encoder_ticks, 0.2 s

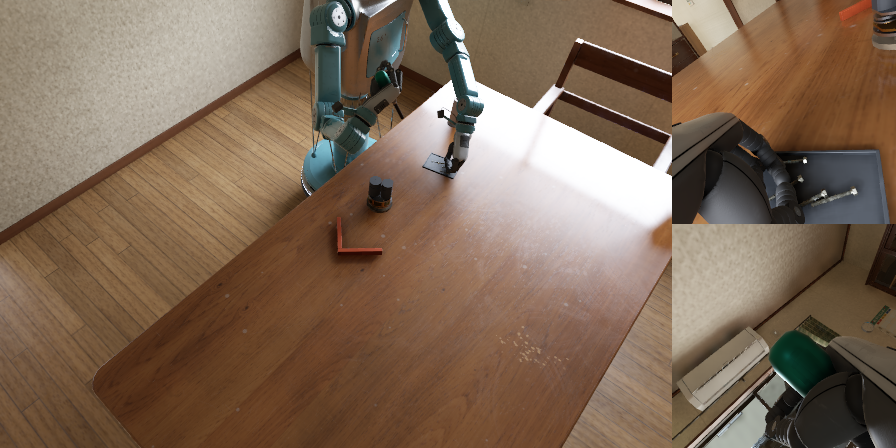R joints 41 33 27 81 146 -93 38, 410 -376 1210, -56 73 38, 82 42 39, 0, tips 12 38 123, 18 44 122, 6 42 75. L joints 72 -22 -74 19 80 -39 -8, 566 -176 757, -20 -21 -96, -74 67 1, 0, tips 18 -40 105, 20 -53 106, 7 -45 63. Torso joints 252. Base. Camera 1078 -1361 2031, -40 47 -79, 75 66 1
2517,2421,2351,2972,3704,987,2485,0,12,38,123,18,44,122,6,42,75,2872,1798,1207,2259,2953,1610,1951,0,18,-40,105,20,-53,106,7,-45,63,252,0,0,2048

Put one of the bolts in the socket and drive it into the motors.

2519,2423,2350,2971,3704,986,2484,0,19,72,107,23,22,107,6,42,72,2834,1782,1419,2255,2746,1577,1928,0,18,-45,103,20,-49,104,7,-45,63,252,0,0,2048
